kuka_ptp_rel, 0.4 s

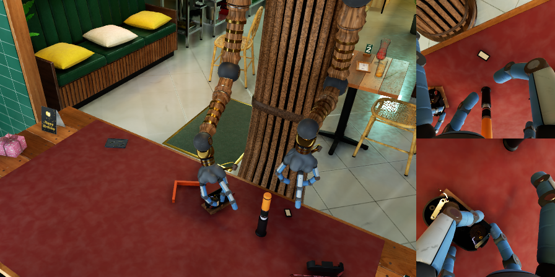R joints 13 3 -26 72 25 -62 24, 557 -34 65, 14 40 -90, 94 -34 -1, 19, tips 0 -19 178, 115 0 177, 0 20 178, -115 0 177. L joints 2 -17 -1 112 0 -95 -69, 405 249 192, 0 0 -100, -39 92 0, 46, tips 0 33 163, 145 0 159, 0 -33 163, -146 0 157. Torso joints 703. Base. Camera 1633 504 1267, -71 -40 -58, -51 86 4

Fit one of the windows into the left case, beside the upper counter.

R: GRIP(19.8)
R: SET_thumb({thumb_x 0.0, thumb_y -6.2, thumb_z 2.5})
R: SET_middle({middle_x 0.2, middle_y 9.0, middle_z 4.1})
L: GRIP(46.0)
